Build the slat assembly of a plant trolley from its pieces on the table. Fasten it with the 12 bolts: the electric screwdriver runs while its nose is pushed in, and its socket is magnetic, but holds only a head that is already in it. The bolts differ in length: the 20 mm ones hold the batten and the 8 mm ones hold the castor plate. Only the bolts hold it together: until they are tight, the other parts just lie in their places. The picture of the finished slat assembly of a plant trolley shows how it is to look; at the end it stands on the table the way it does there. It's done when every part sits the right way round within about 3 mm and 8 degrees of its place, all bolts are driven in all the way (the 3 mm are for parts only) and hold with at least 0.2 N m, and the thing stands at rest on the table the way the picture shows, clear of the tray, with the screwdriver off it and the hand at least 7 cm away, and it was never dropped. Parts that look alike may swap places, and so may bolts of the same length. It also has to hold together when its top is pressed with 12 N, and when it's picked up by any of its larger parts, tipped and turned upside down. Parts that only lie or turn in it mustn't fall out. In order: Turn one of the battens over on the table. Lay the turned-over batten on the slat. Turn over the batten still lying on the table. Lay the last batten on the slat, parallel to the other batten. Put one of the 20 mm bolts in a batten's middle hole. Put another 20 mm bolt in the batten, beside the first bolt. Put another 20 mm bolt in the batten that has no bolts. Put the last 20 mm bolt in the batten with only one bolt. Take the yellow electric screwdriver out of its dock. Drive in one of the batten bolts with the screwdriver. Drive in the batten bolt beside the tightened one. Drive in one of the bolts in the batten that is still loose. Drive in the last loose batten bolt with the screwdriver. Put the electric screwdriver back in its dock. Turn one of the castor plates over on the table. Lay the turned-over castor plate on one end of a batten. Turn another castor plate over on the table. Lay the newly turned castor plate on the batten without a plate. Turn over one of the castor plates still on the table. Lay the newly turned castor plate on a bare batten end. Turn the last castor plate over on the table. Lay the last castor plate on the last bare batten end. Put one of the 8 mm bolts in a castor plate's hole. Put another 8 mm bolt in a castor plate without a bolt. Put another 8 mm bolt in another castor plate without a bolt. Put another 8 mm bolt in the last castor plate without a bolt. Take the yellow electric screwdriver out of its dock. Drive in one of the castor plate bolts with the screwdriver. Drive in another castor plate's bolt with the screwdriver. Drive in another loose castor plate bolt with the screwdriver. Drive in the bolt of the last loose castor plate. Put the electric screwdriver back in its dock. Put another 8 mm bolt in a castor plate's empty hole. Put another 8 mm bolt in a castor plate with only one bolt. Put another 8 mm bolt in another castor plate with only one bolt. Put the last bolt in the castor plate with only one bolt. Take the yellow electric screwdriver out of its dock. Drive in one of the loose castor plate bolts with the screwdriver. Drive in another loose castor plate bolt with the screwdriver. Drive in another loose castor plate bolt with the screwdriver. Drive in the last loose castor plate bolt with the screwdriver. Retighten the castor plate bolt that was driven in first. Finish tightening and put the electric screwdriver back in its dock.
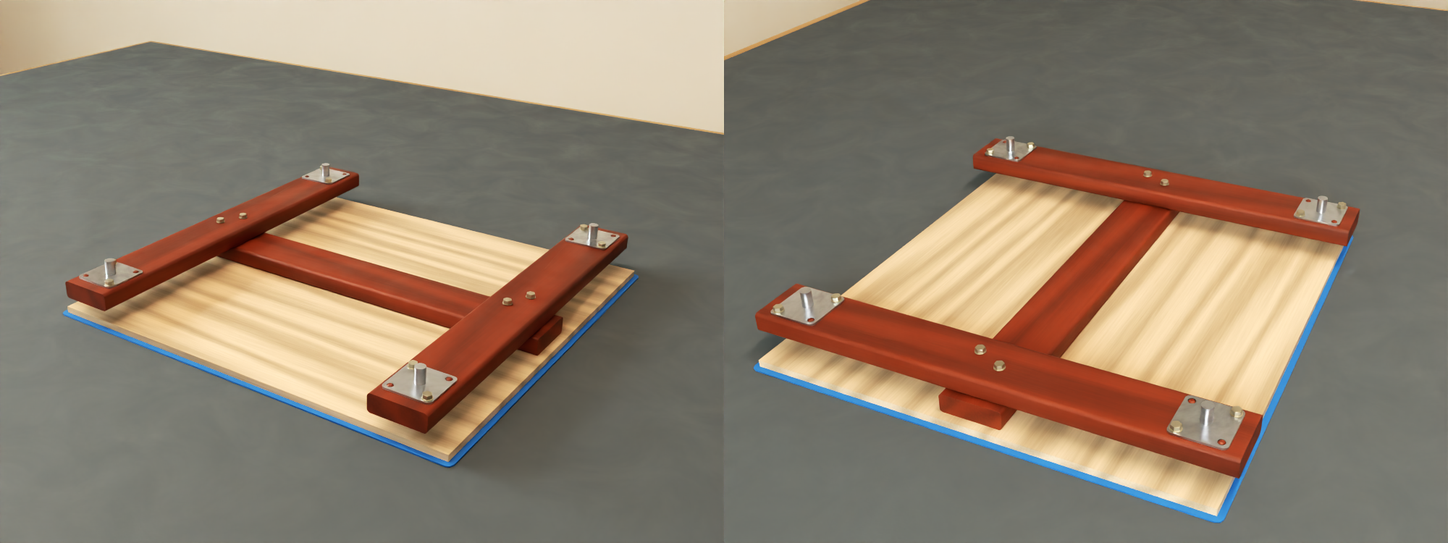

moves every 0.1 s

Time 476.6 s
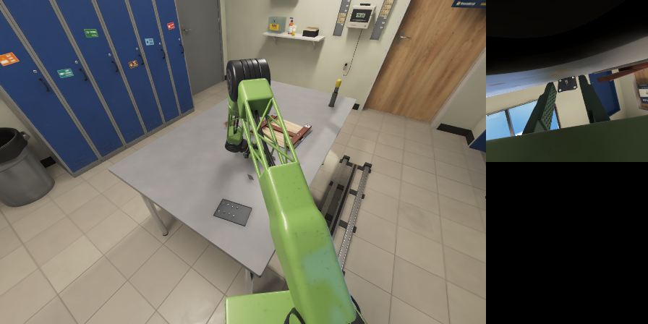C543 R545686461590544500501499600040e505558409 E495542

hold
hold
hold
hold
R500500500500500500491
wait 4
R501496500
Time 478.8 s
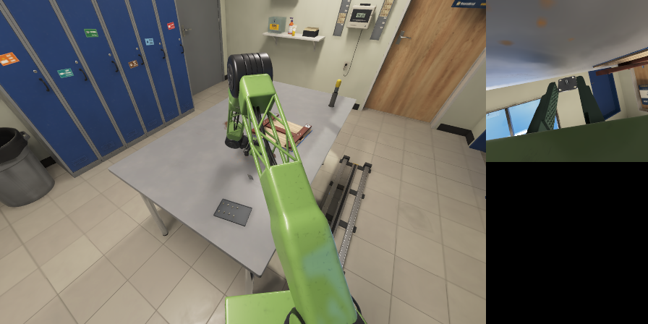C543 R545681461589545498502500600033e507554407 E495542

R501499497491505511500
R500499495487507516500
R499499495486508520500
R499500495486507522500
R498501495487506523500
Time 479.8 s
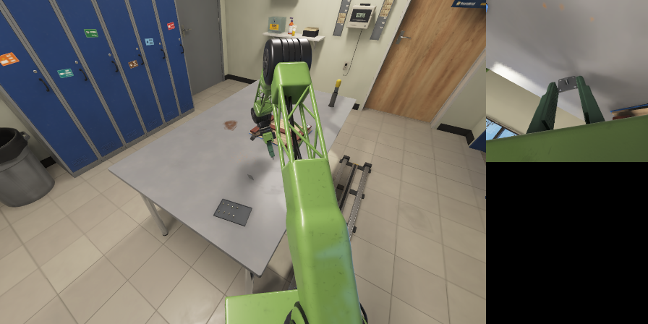C543 R543681458525587458496545589033e533544406 E495542

R495501500498501528500
R495500500500501528500
R495500500502501528500
R496500501504501528500
R496500502506502528500
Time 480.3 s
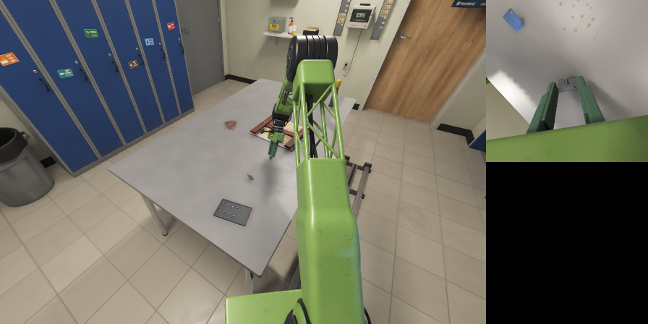C543 R541681458477589460475534591033e551542405 E495542

R496500502508503527500
R497501503510503525500
R498501503512503523500
R499501503511504520500
R499500502509503515500
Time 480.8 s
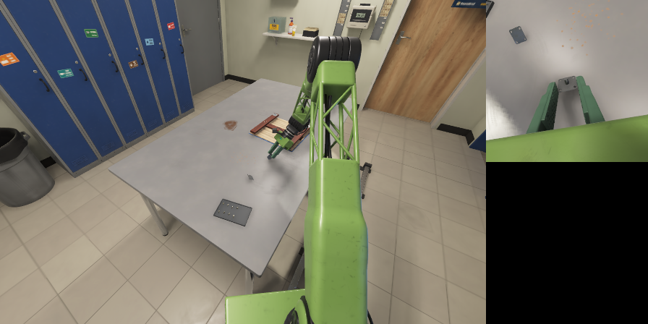C543 R540682460440577479471504596033e567543404 E495542

R499501501506502509500
hold
hold
hold
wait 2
R501504500
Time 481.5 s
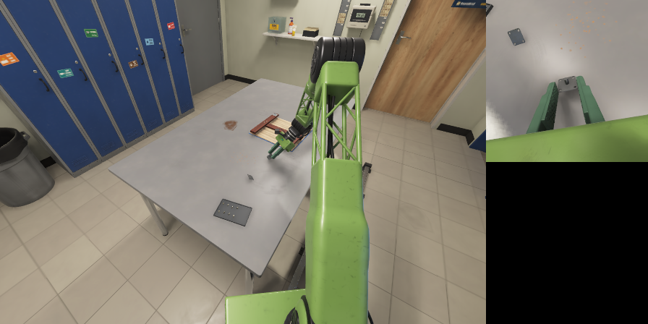C543 R540682460436574482472499596033e570543404 E495542

R502509500
R502510501
R503508501
R504507502
R504506502
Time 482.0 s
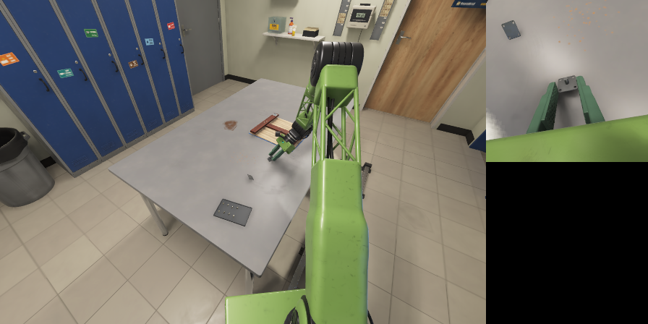C543 R542687460435574482472499596033e571547406 E495542

R503504502501500496500
R503503501502500491500
R503502501504500487500
R504503501505500484500
R504503500505500483500
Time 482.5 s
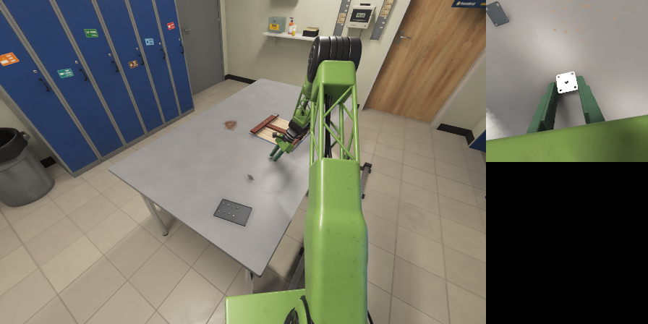C543 R543688461450586487472499596033e566542404 E495542

R504502501505500483500
R504503501505500482500
R503503500505500482500
R504502501505500482500
R504502501505500482500
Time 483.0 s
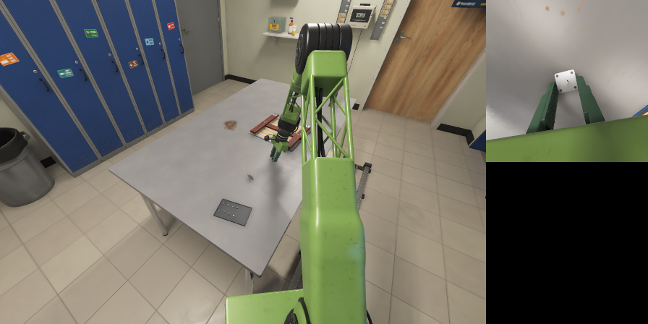C543 R545690461480598495472499596033e554534400 E495542

R503502501505500484500
R502501501504500487500
R502501501502500492500
hold
hold
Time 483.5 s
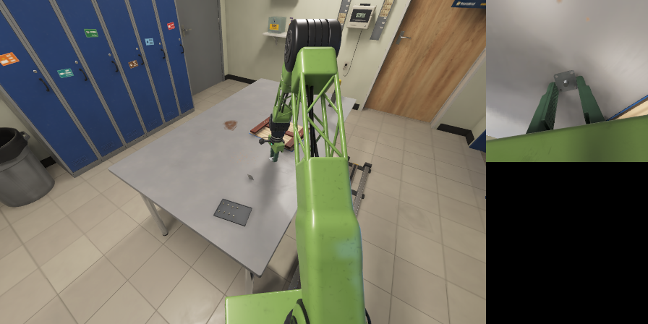C543 R546690462499600501472499596033e547532398 E495542

hold
R500500500
R500500500500500499508
hold
hold
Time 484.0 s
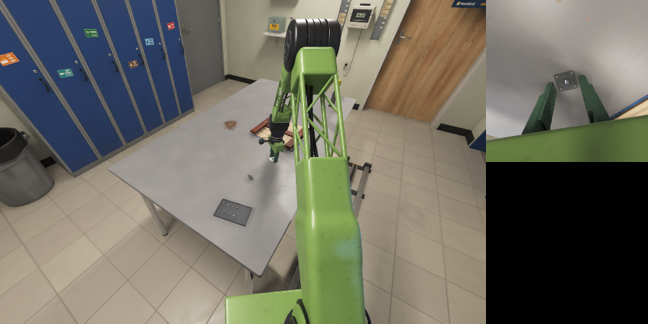C543 R546690462500600501472499596041e547532398 E495542

hold
R500498500
R499491500
R499484500500500500513
R498483499
R497485499
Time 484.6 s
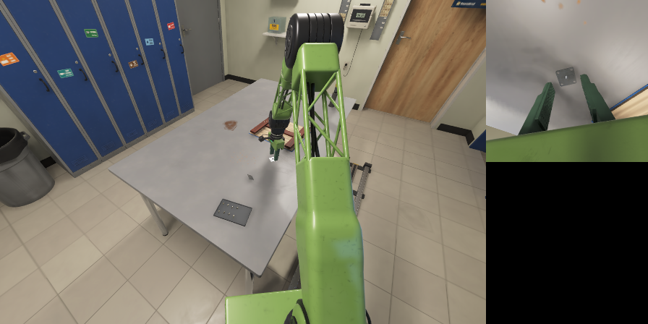C543 R546685462500600501472499596055e546529395 E495542

R498491500
hold
hold
hold
hold
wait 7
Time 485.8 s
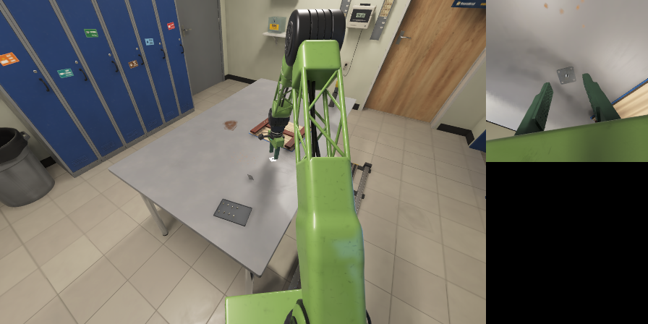C543 R545682461500600501472499596054e546527394 E495542

hold
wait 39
R500500499500503500500
R500500499500509500500
R500500500500516500500
R500500500500523500500
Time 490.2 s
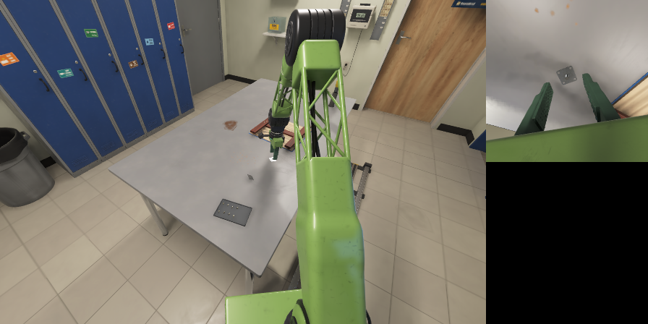C543 R545682461501600501490499599054e546527394 E495542

R500500500500527500500
R500500500500528500500
R500500500500529500500
R500500500500529500500
R500500500500529500500
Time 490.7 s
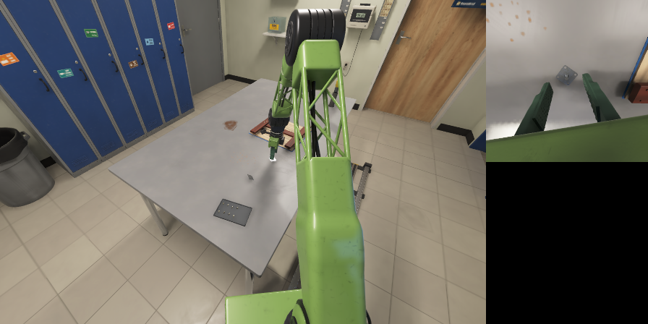C543 R545682461501600501544499590054e546527394 E495542

R500500500500529500500
R499500500500529500500
R499500501500529500500
R500500501500529500500
R500500500500529500500
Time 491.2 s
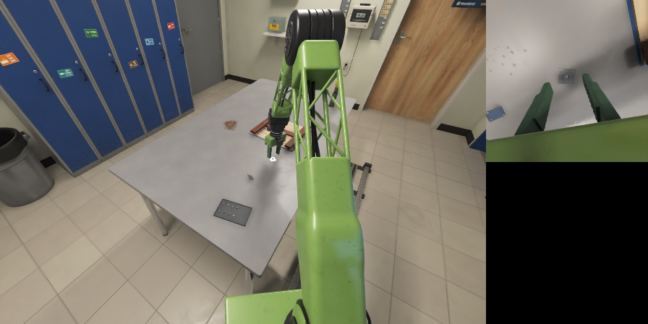C543 R544682462502600500586499552054e546527394 E495542

R500500499500529500500
R500500499500529500500
R500500500500529500500
R500500500500529500500
R500500500500529500500
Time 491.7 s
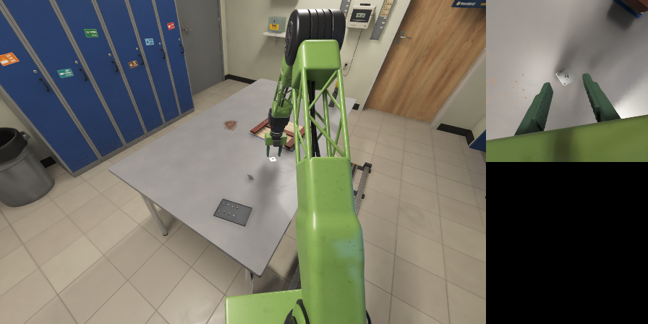C543 R544682462502600499600498503054e546527394 E495542

R500499500500529500500
R500499500500529500500
R500500500500528500500
R500500500500528500500
R500500500500529500500
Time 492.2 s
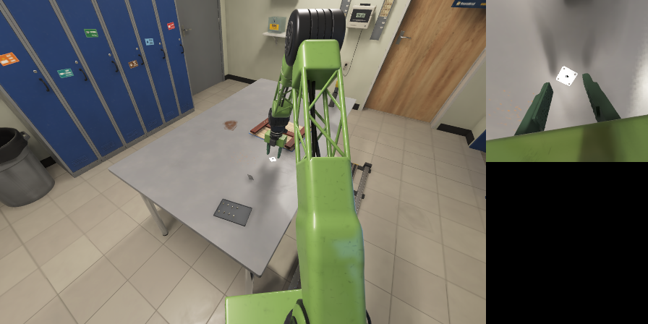C543 R544682462501600498583498444054e546527394 E495542

R500500500500529500500
R500501500500529500500
R500500500500529500500
R500500500500528500500
R500500500500524500500
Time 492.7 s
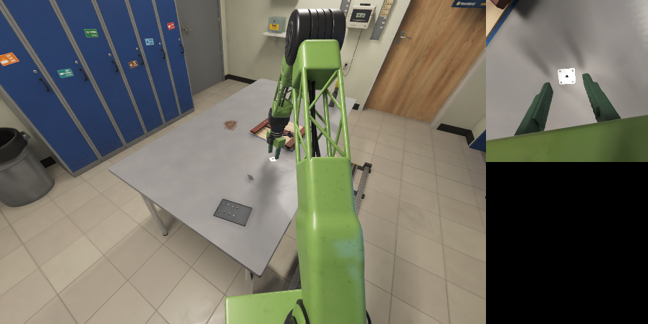C543 R544682462500600498546498411054e546527394 E495542

R500500500500518500500
R499500500500511500500
R499500500500505500500
hold
hold
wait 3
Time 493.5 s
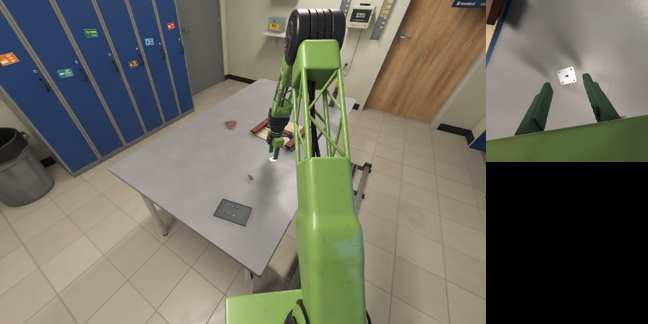C543 R544682462500600498528498404054e546527394 E495542

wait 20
R500501500500500500474
R502506501
R503513501500500500464
R503516500
R502514500500500500490
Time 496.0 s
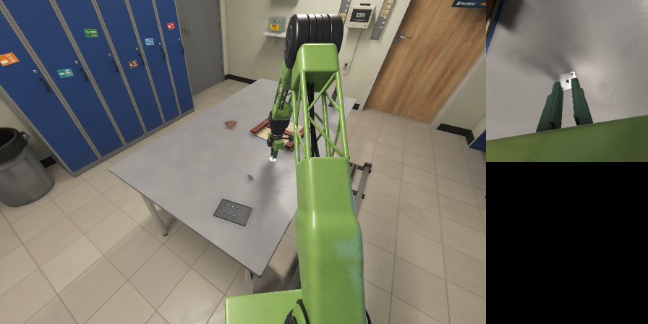C543 R545686463500600498528498404016e547530396 E495542

R501511501
R500509501
R500507500
R500505500
R500503500
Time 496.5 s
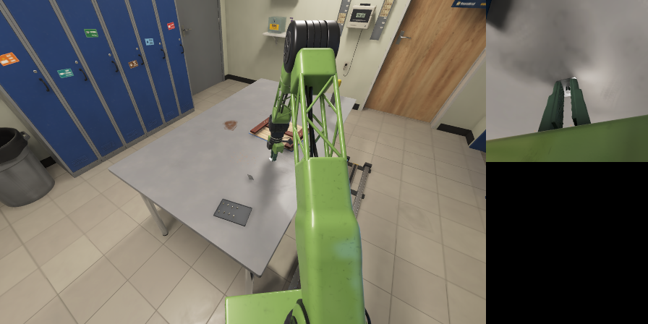C543 R545691463500600498528498404013e547533399 E495542

hold
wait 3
R500503500500500500493
R500503500500500500493
R500503499500500500493
hold
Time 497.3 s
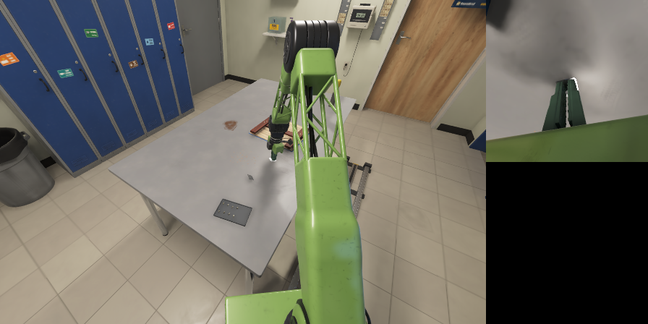C543 R545691463500600498528498404006e547533399 E495542

hold
R500502500
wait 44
R500501500
R500496500
R500490500
R500483500
R500481499
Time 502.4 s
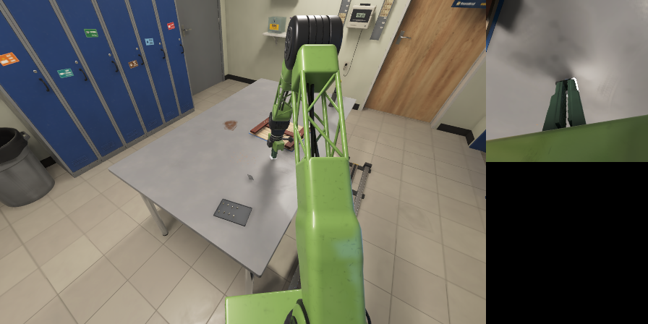C543 R545686463500600498528498404006e547530396 E495542

R500483500
R500488501
R500495501
R500499500
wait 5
R501499500
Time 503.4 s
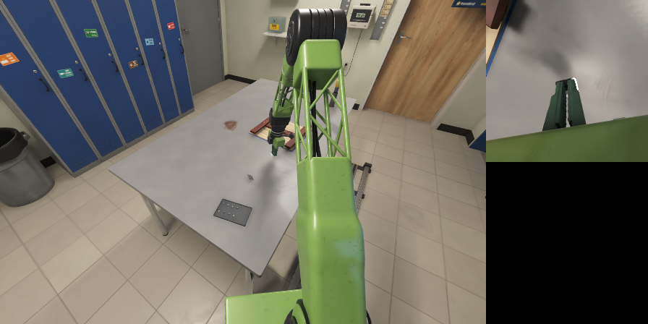C543 R545682463500600498528498404006e547527394 E495542

R505495503500505500500
R510490506500511500500
R515487509500517500500
R519486511500521500500
R521489513500524500500
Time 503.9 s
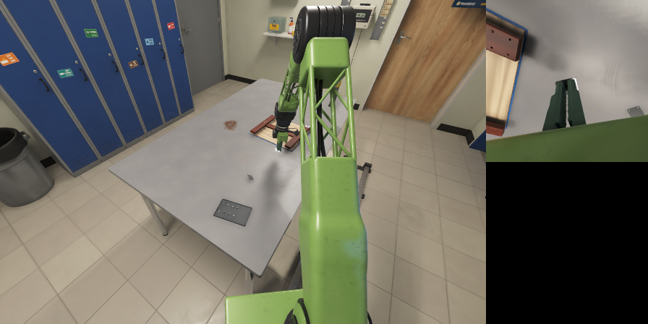C543 R553676468499600498499498400006e551525393 E495542

R522493514500526500500
R522498516500526500500
R521501515500526500500
R521506515500525500500
R520509514500523500500
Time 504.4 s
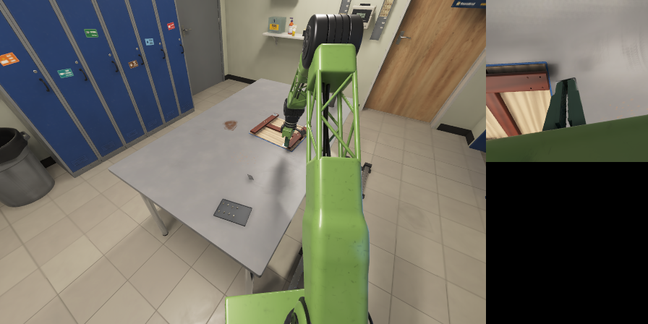C543 R564676475498600498455498411006e558530396 E495542

R516510511500518499500
R512508508500512499500
R506505504500506500500
R502502501501502500500
hold
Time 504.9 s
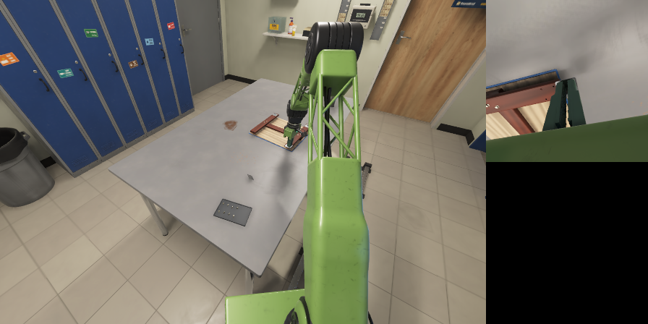C543 R570679479499600499438498422006e562534399 E495542

hold
hold
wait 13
R500500501
R502500505
R504501512500499500500
